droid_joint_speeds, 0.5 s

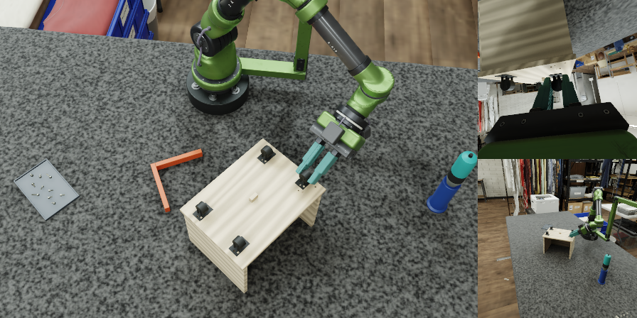R joints -53 24 7 102 -87 92 97, 357 250 206, 65 -50 -58, 61 79 0, 21. Camera 894 192 1108, -52 -8 -85, -13 99 -1

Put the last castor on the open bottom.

[0.00, 0.02, 0.00, 0.01, -0.01, -0.02, 0.02, 1.00]
